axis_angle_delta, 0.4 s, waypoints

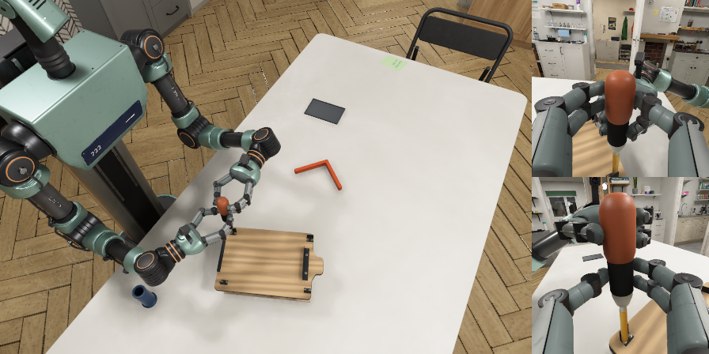R 495 -20 213, 33 94 0, 94 -33 -1, 22, tips 0 -19 145, 12 20 146, -12 20 146. L 497 -9 261, 1 -100 -4, -100 -1 1, 27, tips 0 22 145, 12 -23 146, -12 -23 146. Base. Camera 869 -334 1088, -32 46 -83, 86 51 -5

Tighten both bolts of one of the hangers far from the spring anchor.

right position: -0.1 -0.1 -0.4; rotation: -0.30 -0.03 0.95 0.1; gripper: 0.8; thumb: 0.0 3.1 -1.6; index: 0.0 -2.7 -1.2; middle: 0.0 -2.7 -1.2
left position: 0.0 -0.1 -0.4; rotation: 0.09 -0.40 -0.91 0.1; gripper: 1.3; thumb: 0.0 -3.3 -1.7; index: 0.0 2.6 -1.0; middle: 0.0 2.7 -1.1
base: 0.0 0.0 0.0
